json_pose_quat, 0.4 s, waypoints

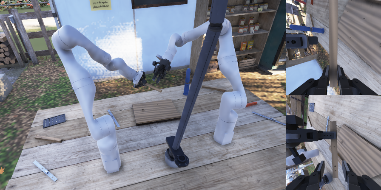R 492 -56 996, -35 61 -71, 36 -61 -71, 44. L 524 30 963, 36 -61 -71, -35 61 -71, 17. Camera -545 268 1596, 81 -17 -56, -24 -97 -5
{"right": {"position": [0.492, -0.056, 0.996], "rotation": [0.369, -0.892, -0.241, 0.098], "gripper": 0.044}, "left": {"position": [0.524, 0.030, 0.963], "rotation": [0.102, -0.240, 0.892, -0.369], "gripper": 0.017}}

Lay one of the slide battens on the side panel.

{"right": {"position": [0.481, -0.030, 0.962], "rotation": [0.374, -0.886, -0.260, 0.092]}, "left": {"gripper": 0.000}}
